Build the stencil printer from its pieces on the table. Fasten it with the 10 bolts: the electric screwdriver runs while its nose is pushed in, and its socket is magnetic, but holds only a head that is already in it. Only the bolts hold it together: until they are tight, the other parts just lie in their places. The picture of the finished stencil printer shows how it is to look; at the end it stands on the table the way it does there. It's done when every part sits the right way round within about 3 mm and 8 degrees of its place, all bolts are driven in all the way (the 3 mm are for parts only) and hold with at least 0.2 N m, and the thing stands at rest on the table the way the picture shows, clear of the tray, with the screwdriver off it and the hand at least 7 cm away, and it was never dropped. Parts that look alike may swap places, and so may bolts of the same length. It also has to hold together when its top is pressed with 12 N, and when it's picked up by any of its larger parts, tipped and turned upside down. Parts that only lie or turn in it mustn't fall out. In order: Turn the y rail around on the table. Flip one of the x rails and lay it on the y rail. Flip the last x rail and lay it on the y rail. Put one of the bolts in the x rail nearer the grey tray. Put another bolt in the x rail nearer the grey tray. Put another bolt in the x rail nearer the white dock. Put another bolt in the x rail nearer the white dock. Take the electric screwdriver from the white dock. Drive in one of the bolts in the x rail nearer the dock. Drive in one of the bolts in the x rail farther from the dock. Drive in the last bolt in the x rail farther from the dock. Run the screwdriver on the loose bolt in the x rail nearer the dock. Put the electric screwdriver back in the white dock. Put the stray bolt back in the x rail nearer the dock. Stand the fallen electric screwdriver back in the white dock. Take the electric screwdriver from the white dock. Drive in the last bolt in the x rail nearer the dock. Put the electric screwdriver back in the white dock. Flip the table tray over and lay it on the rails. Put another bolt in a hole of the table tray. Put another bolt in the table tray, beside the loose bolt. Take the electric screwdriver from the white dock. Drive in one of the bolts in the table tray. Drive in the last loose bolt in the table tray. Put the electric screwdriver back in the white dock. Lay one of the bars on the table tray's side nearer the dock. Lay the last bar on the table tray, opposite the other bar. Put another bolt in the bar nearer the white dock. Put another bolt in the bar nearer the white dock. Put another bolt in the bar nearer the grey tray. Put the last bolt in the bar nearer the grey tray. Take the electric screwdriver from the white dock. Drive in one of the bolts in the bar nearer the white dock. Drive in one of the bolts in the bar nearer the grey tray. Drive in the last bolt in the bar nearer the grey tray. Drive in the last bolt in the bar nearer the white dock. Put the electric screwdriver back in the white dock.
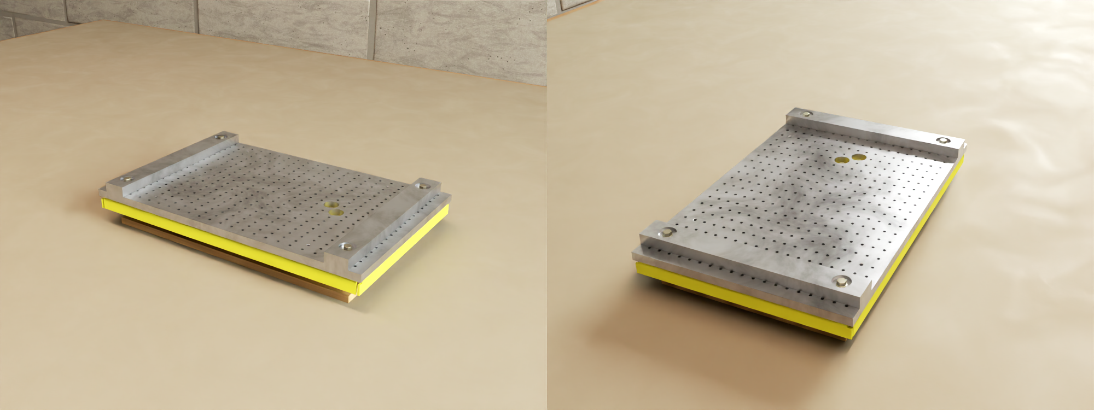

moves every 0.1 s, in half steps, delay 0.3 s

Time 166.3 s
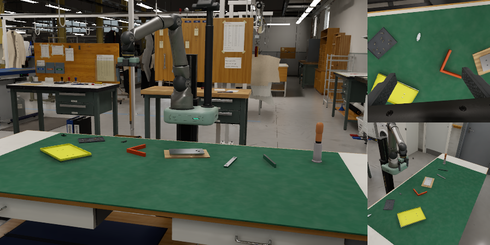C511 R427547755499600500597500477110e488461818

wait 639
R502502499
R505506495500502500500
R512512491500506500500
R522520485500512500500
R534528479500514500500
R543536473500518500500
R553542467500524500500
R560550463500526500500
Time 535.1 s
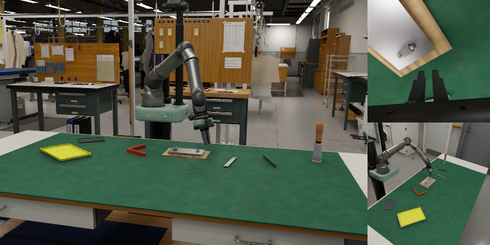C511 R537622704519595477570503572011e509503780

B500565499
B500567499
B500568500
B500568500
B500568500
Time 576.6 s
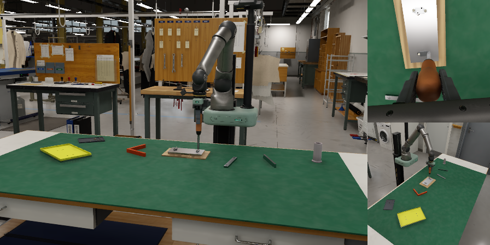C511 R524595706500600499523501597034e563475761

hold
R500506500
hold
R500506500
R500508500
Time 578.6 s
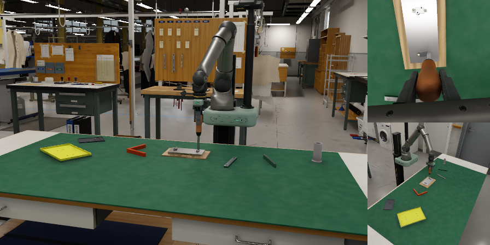C511 R524596706500600499523501597034e563475761

R500508500
hold
R500510500
hold
hold
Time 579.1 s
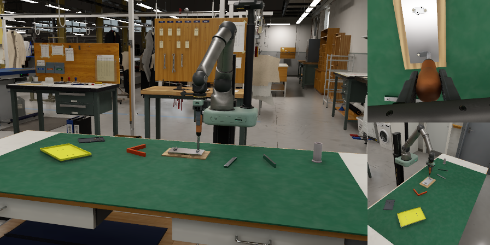C511 R524596706500600499523501597034e563476760

R500510500
hold
R502512500
hold
hold
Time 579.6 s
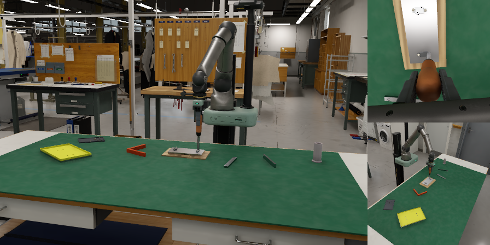C511 R524596706500600499523501597034e563476760

R500510500
hold
hold
hold
hold
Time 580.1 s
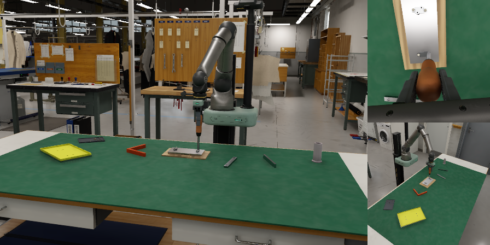C511 R524597706499600499523501597034e563476760

hold
hold
hold
hold
hold
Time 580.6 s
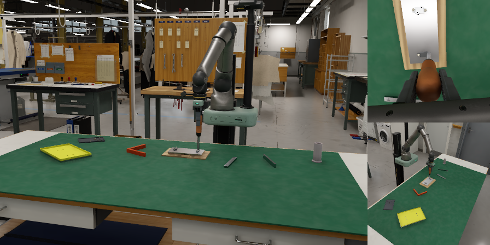C511 R524597706499600499523501597034e563476760

hold
hold
hold
hold
hold
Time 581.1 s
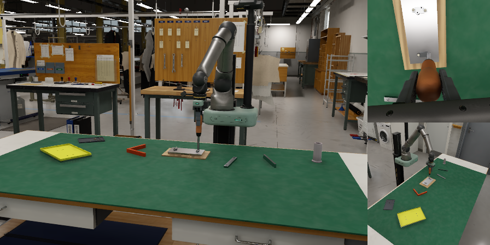C511 R524597706499600499523501597034e563476760

hold
hold
hold
hold
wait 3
R502504500
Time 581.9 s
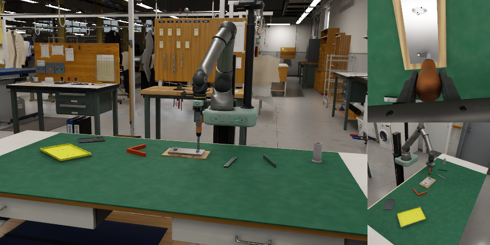C511 R524597706499600499523501597034e563476760

R502500500
R503498505496500501500
R504498509491500502500
R507498516486500505500
R509500523482500506500
R508502527480500506500
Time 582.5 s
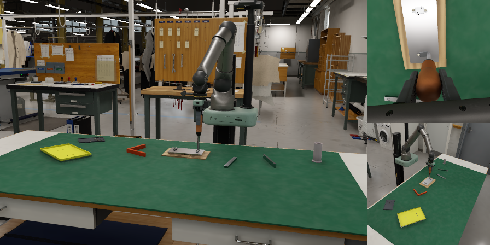C511 R524596707499600498523502597034e563475761

R509502525480500506500
R511504523482500506500
R511504523482500506500
R511506523483500504500
R509506523485500503500
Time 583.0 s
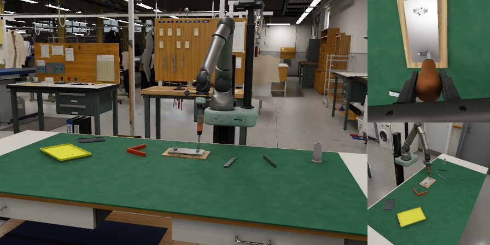C511 R526596713493598480522521595034e562468772

R505508522489500504500
R504510519491500502500
R503506515491500502500e434502528
R502502511493500503500e454502520
hold
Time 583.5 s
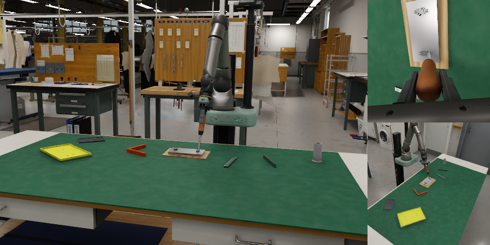C511 R529598718487592464521538590034e553465781

R501496502
R502490500
R501486502498500501500
R502488500
hold
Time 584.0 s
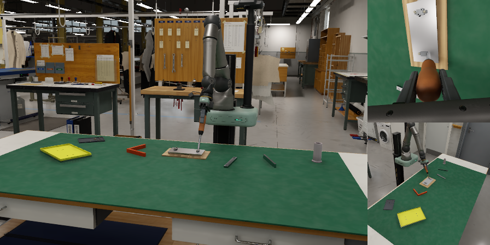C511 R529598721485590459520543588034e545465786

R500498500
hold
hold
hold
hold
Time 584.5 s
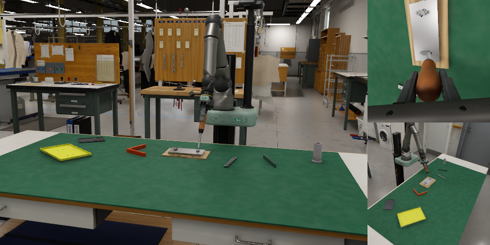C511 R529596721484590458520544588034e546464788

hold
hold
hold
hold
hold
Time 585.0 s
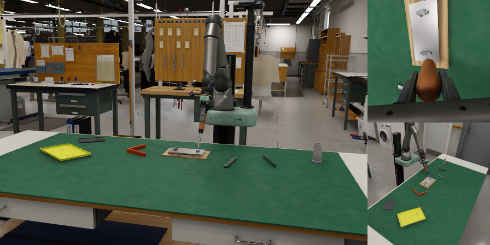C511 R529596721484590458520544588034e546464788

hold
hold
hold
hold
hold
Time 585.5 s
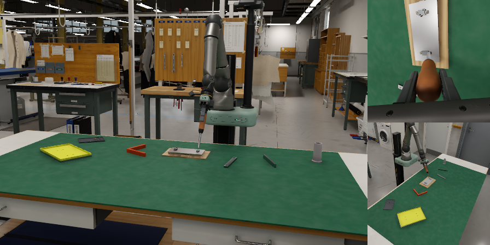C511 R529596721484590458520544588034e546464788

hold
hold
hold
hold
hold
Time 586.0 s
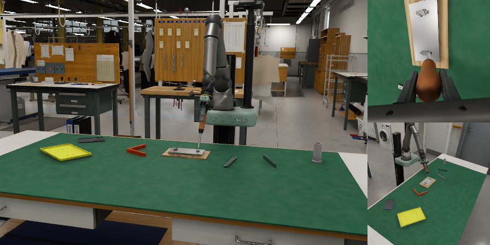C511 R529596721484590458520544588034e546464788

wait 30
R500496500
R500492500
R498490500
R490488498502500499500
R484484496504500499500
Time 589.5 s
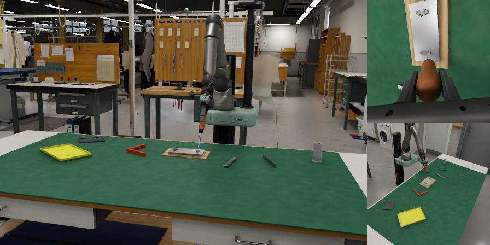C511 R529596721484590458520544588034e547463788

R483482494507500497500
R475484492511500496500
R465484492513500497500
R455484491515500495500
R439482488520500492500
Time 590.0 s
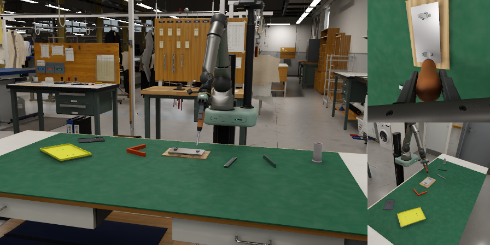C511 R526593720486591461520541589034e555462787

R428486483525500491500
R426490485527502492500
R429492485525502491500
R439494488522500493500
R453496491518500494500
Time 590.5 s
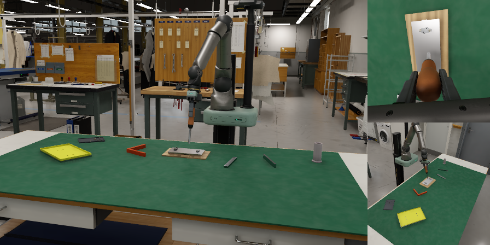C511 R512589717493597479522522595034e559466776

R469496493511500496500
R482496496
hold
R500498500500500500500
hold
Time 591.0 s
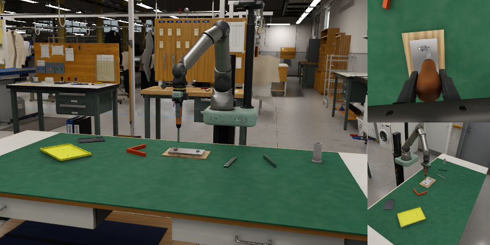C511 R497587714499600498523502597034e554475762

hold
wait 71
R500500500
R498506500
R498514501
R498520501
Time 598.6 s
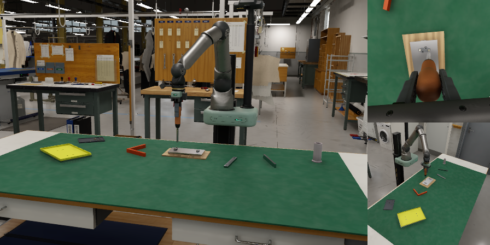C511 R497587714499600499523501597034e553475762

R497522503
R497518503
R498510501
R500504500
hold
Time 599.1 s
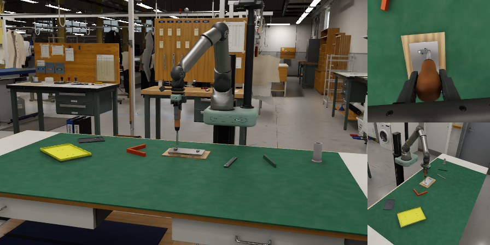C511 R496592714499600499523501597034e552477760

hold
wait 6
R500500500
R500502500
R500504500
R500504500
